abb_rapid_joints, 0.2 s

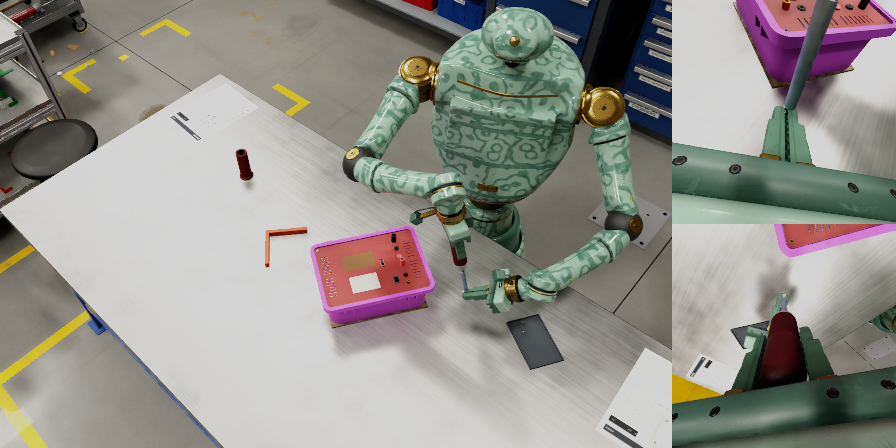R joints 82 20 -64 95 124 -123 -6, 480 -32 271, -1 22 -98, -87 -49 -10, 35. L joints 44 27 -54 83 112 -64 131, 480 13 83, 0 -84 -54, -100 0 0, 2. Torso joints 328. Base. Camera 1463 47 1521, -60 -24 -76, -31 95 -6
T_ROB_R: MoveAbsJ [81.7,19.6,-64.4,95.4,123.9,-123.2,-6.1], vmax, fine, tool0;
T_ROB_R: g_MoveTo 34.8;
T_ROB_L: MoveAbsJ [44.1,27.2,-54.4,83.1,112.4,-64.1,131.0], vmax, fine, tool0;
T_ROB_L: g_MoveTo 1.7;
Set_torso [328.1];
Set_base [0.0,0.0,0.0];

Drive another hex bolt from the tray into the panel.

T_ROB_R: MoveAbsJ [81.3,20.0,-64.2,95.6,123.5,-123.0,-6.5], vmax, fine, tool0;
T_ROB_R: g_MoveTo 22.3;
T_ROB_L: g_MoveTo 0.0;
